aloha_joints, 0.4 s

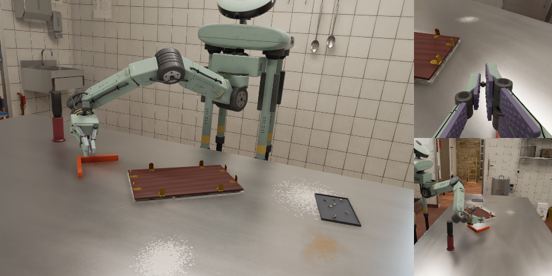R joints 21 114 130 79 105 108 -137, 769 -290 77, 64 68 -36, 74 -67 4, 6. Torso joints 543. Base. Camera 1493 331 403, -91 -30 -29, -34 94 8
[0.364, 1.992, 2.278, 1.378, 1.826, 1.893, -2.383, 0.05, 0.543, 0.000, 0.000, 0.000]

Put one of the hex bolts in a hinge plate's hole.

[-0.010, 2.092, 1.962, 1.731, 1.699, 1.834, -2.515, 0.00, 0.542, 0.000, 0.000, 0.000]
